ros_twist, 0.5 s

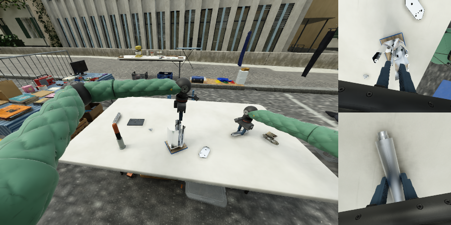R 918 -484 18, 0 0 -100, 90 44 0, 29. L 730 19 262, 1 0 -100, -100 -3 -1, 19. Base. Camera 154 9 690, 82 12 -56, 14 -99 0

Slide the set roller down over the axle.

right_twist: {linear: {x: -0.002, y: 0.012, z: 0.133}, angular: {x: 0.04, y: 0.02, z: 0.00}}
right_gripper: {position: 0.000}
left_twist: {linear: {x: 0.084, y: -0.051, z: 0.140}, angular: {x: -0.26, y: -0.18, z: -0.71}}
left_gripper: {position: 0.037}
cmd_vel: {linear: {x: 0.000, y: 0.000}, angular: {z: 0.000}}
